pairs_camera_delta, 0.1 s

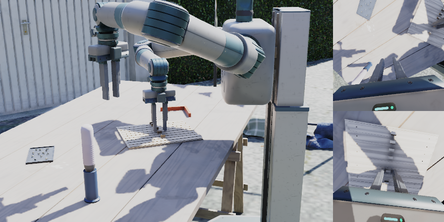R -28 71 1772, 2 96 29, 96 -10 27, 32. L -181 -54 1384, 1 95 30, 68 -23 70, 32. Base. Camera 618, -2 -96 -29

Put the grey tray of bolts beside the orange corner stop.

R: position x=-1 y=-28 z=-8 rotation rx=+0.1 ry=+0.0 rz=-0.1 | L: position x=+0 y=+0 z=+0 rotation rx=-0.1 ry=+0.0 rz=+0.0 | base forward=+0 left=+0 turn_left=+0.0
